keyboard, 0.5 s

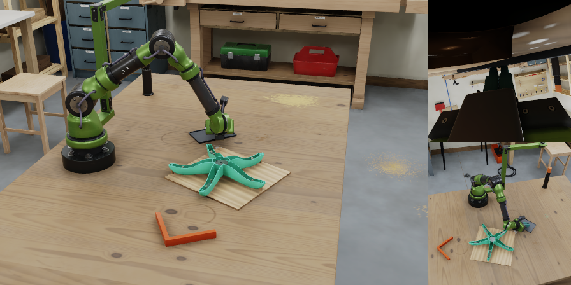R 13 788 1734, -1 50 87, -100 0 -2, 6. Camera 809, 0 44 90, 100 1 0

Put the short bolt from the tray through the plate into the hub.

> d1 r65 s20 k4 e1 x6
